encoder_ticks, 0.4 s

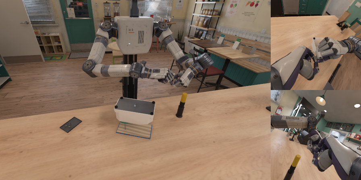R joints 50 25 -60 95 81 -22 -14, 571 104 297, 18 69 -70, 43 58 69, 0, tips 18 35 106, 20 52 107, 7 45 64, -10 42 58, -21 41 52. L joints 44 23 -20 81 81 -94 25, 562 102 289, -57 -59 -57, -82 49 31, 0, tips 18 -40 106, 19 -54 107, 7 -45 64, -10 -43 57, -22 -42 52. Torso joints 766. Base. Camera 1192 -284 687, -81 22 -55, 25 97 2
2615,2334,1362,3128,2967,1803,1885,0,18,35,106,20,52,107,7,45,64,-10,42,58,-21,41,52,2552,2306,1819,2966,2966,982,2331,0,18,-40,106,19,-54,107,7,-45,64,-10,-43,57,-22,-42,52,766,0,0,2048

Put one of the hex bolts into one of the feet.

2615,2334,1361,3127,2966,1804,1885,0,18,37,105,20,47,105,7,45,64,-11,42,57,-21,41,52,2552,2305,1819,2966,2966,982,2331,7,18,-31,107,18,-62,107,7,-44,69,-10,-41,61,-22,-41,56,766,0,0,2048
